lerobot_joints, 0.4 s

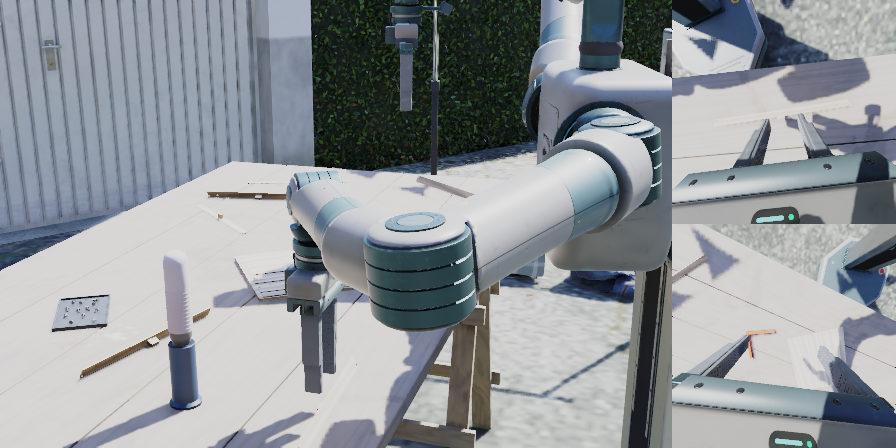R joints 19 127 -13 117 126 -83 14, 352 -529 329, 0 0 -100, 0 100 0, 128. L joints 84 57 -90 129 -96 88 -120, 465 269 63, 0 0 -100, 22 98 0, 50. Torso joints 607. Base. Camera 340 1356 618, 9 -95 -29, -100 -9 -2
{"right_j1.pos": 19.1, "right_j2.pos": 127.4, "right_j3.pos": -12.9, "right_j4.pos": 117.2, "right_j5.pos": 125.7, "right_j6.pos": -82.6, "right_j7.pos": 14.2, "right_grip.pos": 100, "left_j1.pos": 84.0, "left_j2.pos": 57.1, "left_j3.pos": -89.8, "left_j4.pos": 129.4, "left_j5.pos": -95.9, "left_j6.pos": 88.1, "left_j7.pos": -120.4, "left_grip.pos": 39, "t1.pos": 607.0, "forward.pos": 0.0, "left.pos": 0.0, "turn_left.pos": 0.0}

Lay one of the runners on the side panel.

{"right_j1.pos": 19.0, "right_j2.pos": 127.4, "right_j3.pos": -12.9, "right_j4.pos": 117.2, "right_j5.pos": 125.7, "right_j6.pos": -82.5, "right_j7.pos": 14.2, "right_grip.pos": 100, "left_j1.pos": 81.4, "left_j2.pos": 54.5, "left_j3.pos": -90.8, "left_j4.pos": 125.9, "left_j5.pos": -98.9, "left_j6.pos": 86.4, "left_j7.pos": -120.7, "left_grip.pos": 39, "t1.pos": 607.0, "forward.pos": 0.1, "left.pos": 0.0, "turn_left.pos": 0.0}
